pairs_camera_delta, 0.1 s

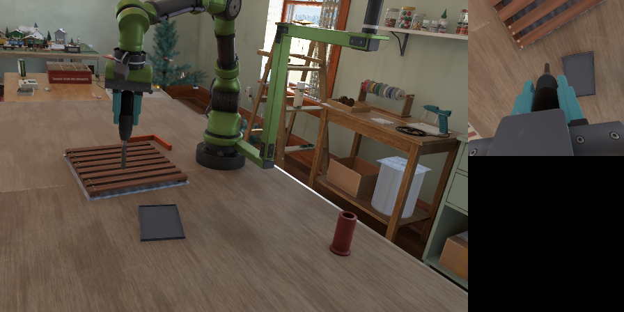R -245 -87 854, -19 87 45, 95 5 29, 31. Camera 476, 11 -93 -36

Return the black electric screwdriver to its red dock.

position x=+49 y=+9 z=-11 rotation rx=+2.2 ry=-20.9 rz=-6.5 grip=-31
